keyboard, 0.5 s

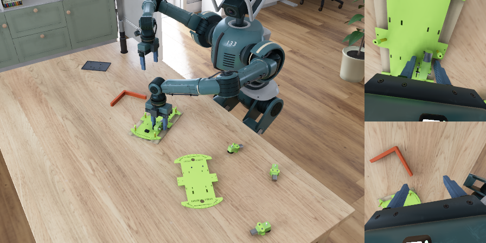R -163 852 1568, 1 100 0, 55 0 83, 88. L -104 991 1249, 0 100 1, 90 1 -44, 46. Base. Camera 1017, 0 61 79, 100 0 0

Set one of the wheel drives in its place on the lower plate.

L> a1 r31
